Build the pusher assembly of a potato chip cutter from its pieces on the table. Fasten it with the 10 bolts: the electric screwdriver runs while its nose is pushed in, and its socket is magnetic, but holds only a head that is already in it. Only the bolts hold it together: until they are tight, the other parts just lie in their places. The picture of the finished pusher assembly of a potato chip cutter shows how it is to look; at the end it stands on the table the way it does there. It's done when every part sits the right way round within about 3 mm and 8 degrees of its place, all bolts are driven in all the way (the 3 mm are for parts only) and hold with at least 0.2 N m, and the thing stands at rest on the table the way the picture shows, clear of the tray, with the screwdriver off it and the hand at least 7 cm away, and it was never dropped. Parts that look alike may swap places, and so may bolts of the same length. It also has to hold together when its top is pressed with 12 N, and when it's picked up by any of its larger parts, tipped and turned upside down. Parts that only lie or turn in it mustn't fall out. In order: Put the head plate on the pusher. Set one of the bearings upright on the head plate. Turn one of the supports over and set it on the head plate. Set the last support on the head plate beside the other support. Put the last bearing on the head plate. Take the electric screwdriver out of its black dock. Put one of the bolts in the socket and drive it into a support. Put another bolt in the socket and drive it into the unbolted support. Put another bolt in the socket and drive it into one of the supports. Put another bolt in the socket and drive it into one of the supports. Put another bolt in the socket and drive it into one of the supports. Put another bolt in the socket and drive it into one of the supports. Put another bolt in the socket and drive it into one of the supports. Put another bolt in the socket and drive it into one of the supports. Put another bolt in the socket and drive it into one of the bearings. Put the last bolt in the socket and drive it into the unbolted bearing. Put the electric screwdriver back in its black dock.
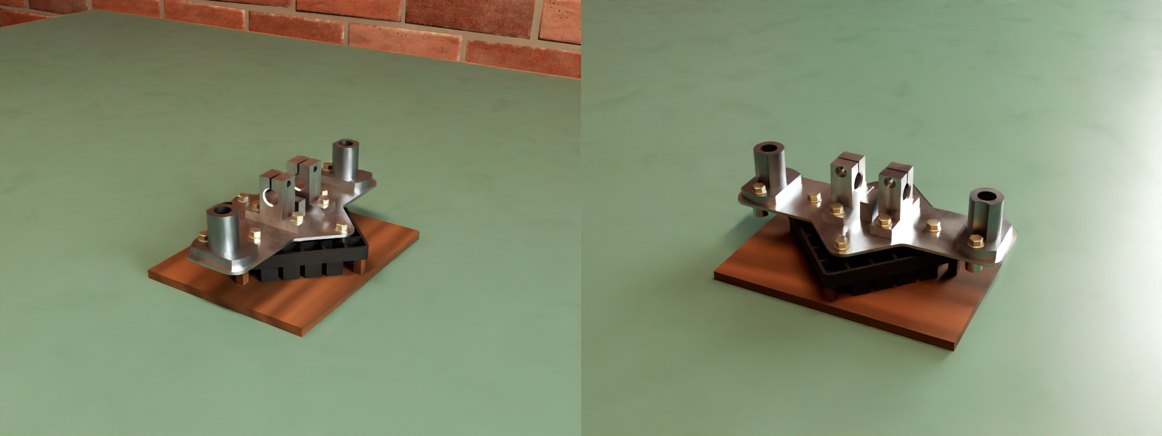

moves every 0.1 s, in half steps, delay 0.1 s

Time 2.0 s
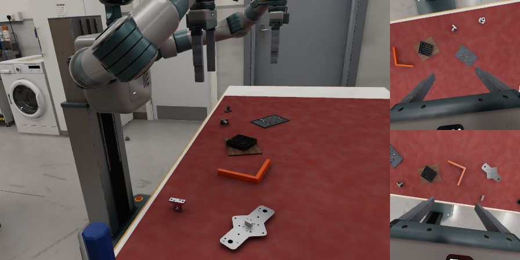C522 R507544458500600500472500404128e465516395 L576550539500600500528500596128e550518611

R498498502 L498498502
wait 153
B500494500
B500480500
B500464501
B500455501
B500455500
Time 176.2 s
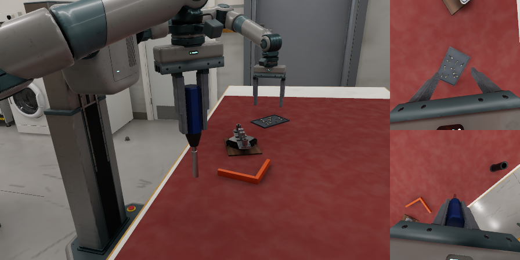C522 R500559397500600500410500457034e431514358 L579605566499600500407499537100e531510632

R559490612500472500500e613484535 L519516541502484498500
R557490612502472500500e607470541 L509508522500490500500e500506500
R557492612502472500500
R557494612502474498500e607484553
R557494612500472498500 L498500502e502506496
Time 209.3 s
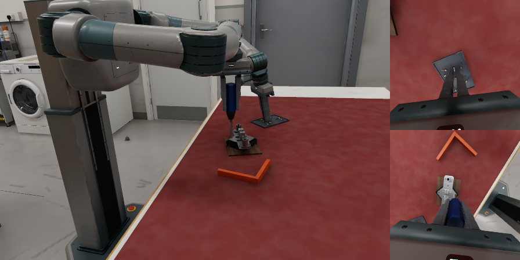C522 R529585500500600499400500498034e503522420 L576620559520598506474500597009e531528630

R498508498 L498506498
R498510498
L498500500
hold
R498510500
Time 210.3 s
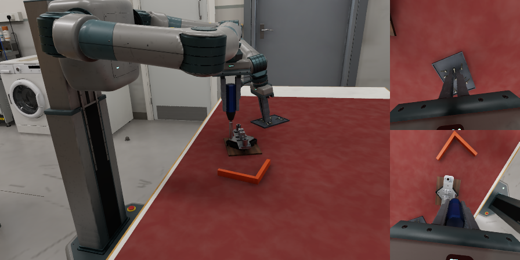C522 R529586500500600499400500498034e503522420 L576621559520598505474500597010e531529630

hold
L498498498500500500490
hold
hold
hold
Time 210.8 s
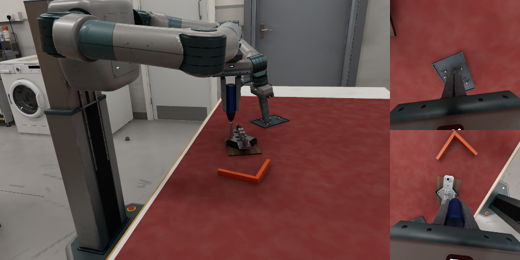C522 R529586500500600499400500498034e503522419 L576621559520598505474500597002e531529630

hold
hold
hold
hold
hold
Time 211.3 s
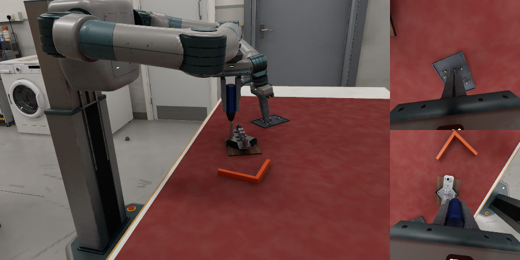C522 R529586500500600499400500498034e503522419 L576621559520598505474500597003e531529630

hold
hold
R498506500 L498494500
R498508500 L496488498498498500500
L494476492494496502500
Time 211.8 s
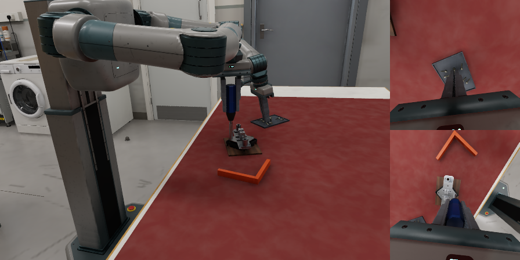C522 R529586500500600499400500498034e503522419 L576621559520598505474500597003e531528630

L488466482486488504500
L477458469476480511500
L469454455466472515500
L462452445459468521500
L460456439455464525500e483502528
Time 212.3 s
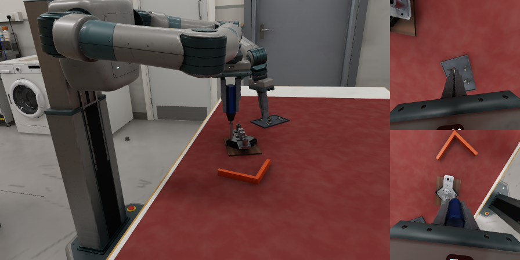C522 R529587500500600499400500497034e503522419 L571613553513599492461513591003e528527635

L460462437453462529500
L458472437453462533500
L458480437455464535500
L458488437457464537500
L460492439457466539500
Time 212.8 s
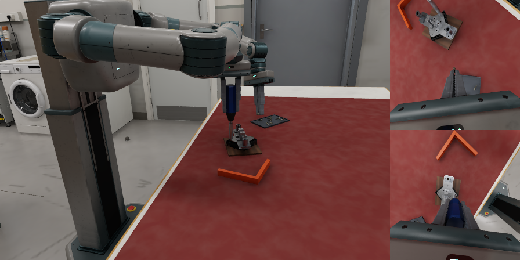C522 R529587500500600499400500498034e503523419 L563606539497591459432528567003e524531640

L460496439457466543500
L458502439459468545500
L458506441461472547500e486550496
L460508441463474547500
L466512445469478543500
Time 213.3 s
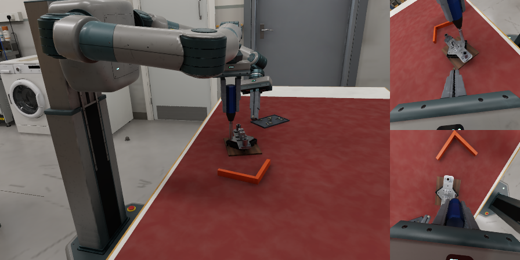C522 R529587500500600499400500498034e503523419 L554606525483570431410517540003e520541641

L471520453475482537500
L477526461483488526500
L483534468488494514500
L487536476494496506500
L492534484
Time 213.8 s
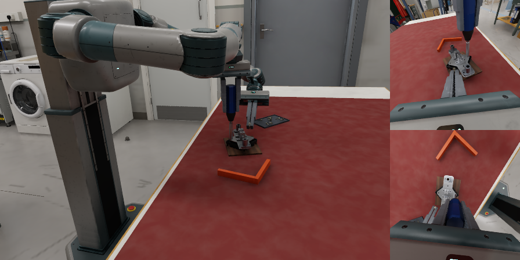C522 R529587500500600499400500498034e503523419 L549612516476554419404501528003e518553637

L494528490
L496522494
L498518496
L498516498
L498514498
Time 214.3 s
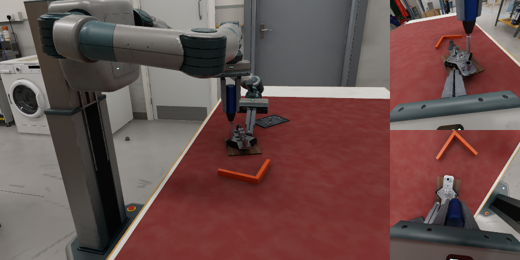C522 R529587500500600499400500498034e503523419 L548618514477553418404500527003e517556636

L498514500
L498516500
hold
L498518500
hold
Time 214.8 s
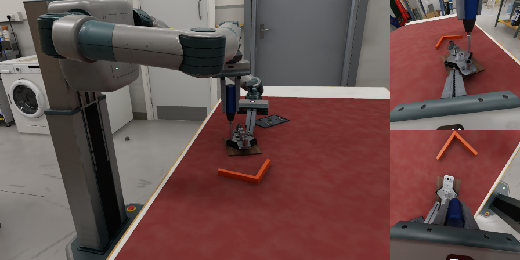C522 R529586500500600499400500498034e503523420 L548618514477551418404501528003e517557635

hold
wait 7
R498500498
R498494498
R498490498
R498488498
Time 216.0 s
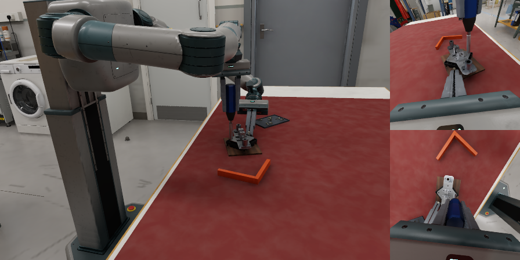C522 R529586500500600499400500498034e503522419 L548618514476551417404500528003e517557635

R498486498
R500480498
R498480498
R500488498
hold
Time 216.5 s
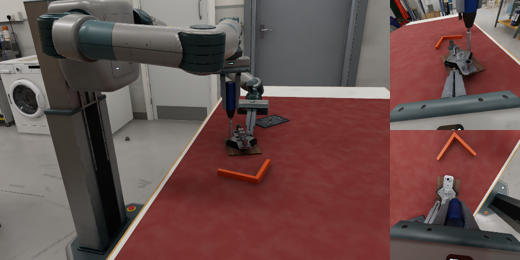C522 R528583500500600500400500498034e503521419 L548618514476551417404500528003e517557635

hold
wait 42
R498494498 L498516500
R498490498 L498512500
R498480500 L498502500
R498468502 L498490500
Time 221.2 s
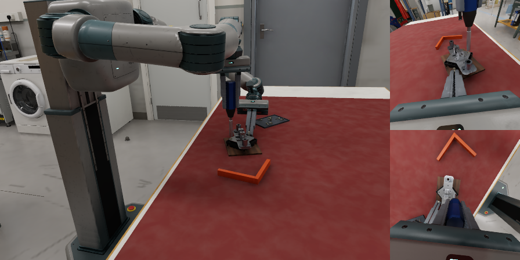C522 R529582499500600500400500498034e503520419 L548618514476552418404500528003e517557635

R498454502 L500474504
R498444502 L502454510
R500442504500496500500 L505442520498502500500
R504446508500490500500 L511438532496502502500
R518456518500478500500 L525438549490500504500e489480528
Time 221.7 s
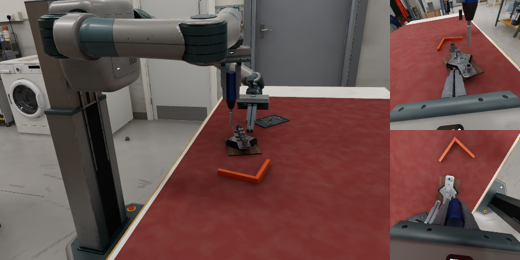C522 R529572500500600500400500496034e504513420 L549611517477553418404500528003e517552639

R531468529500466500500 L538440565484500504500
R541478539500454500500 L542448571480500505500
R549482547500446498500 L540458567480500505500
R551484549500442498500 L529470549484500504500
R553486549502442498500 L517482528490500502500
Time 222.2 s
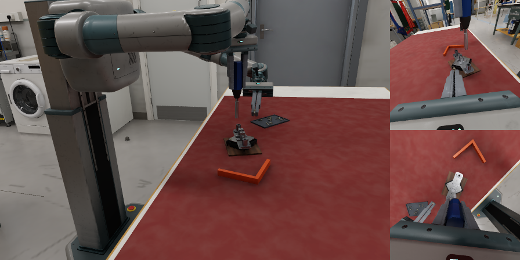C522 R538567508499600500406499465034e508510431 L558599531475541412404500528003e513550645

R553486549502442498500 L504490512
R553486549502440498500 L500496502
R553486551500440498500 L498498500500500500500
R553486553500440498500
R553486553500442498500
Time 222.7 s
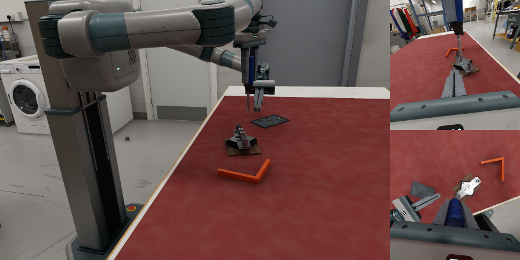C522 R552564521499600500436499423034e512507447 L559598534475538411404500528003e512551646

R551486551500442498500
R545488545500448498500
R539490537502456498500
R527492525502468498500
R516492514500480498500
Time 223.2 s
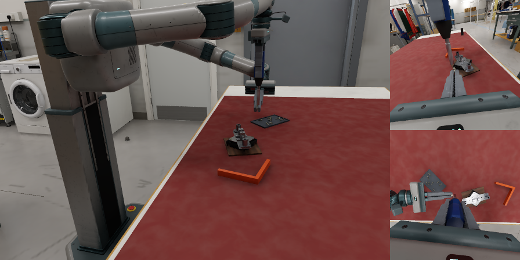C522 R562563531499600500467500406034e513505462 L559598534475538411404500528003e512551646

hold
hold
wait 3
R496496500
hold
hold
